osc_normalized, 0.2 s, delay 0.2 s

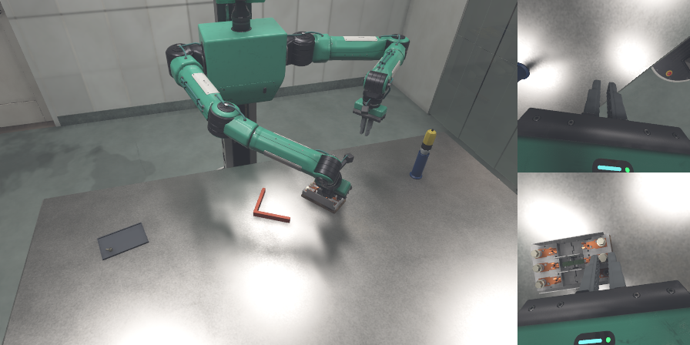R 649 203 58, -27 41 -87, 81 59 3, 14. L 434 401 153, 0 0 -100, -81 -58 1, 11. Base. Camera 1457 -287 943, -74 19 -65, 25 97 -1

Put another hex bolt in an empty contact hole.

[0.000, 0.000, -0.019, 0.000, 0.000, 0.000, 0.83, 0.000, 0.000, 0.000, 0.000, 0.000, 0.000, 0.80, 0.000, 0.000, 0.000]
